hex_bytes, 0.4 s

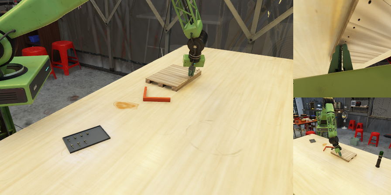R 258 476 1214, 0 92 38, -100 -1 3, 6. Base. Camera 506, 0 45 89, 100 0 0

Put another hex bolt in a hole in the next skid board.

81E7FF848800800800FFF800800800
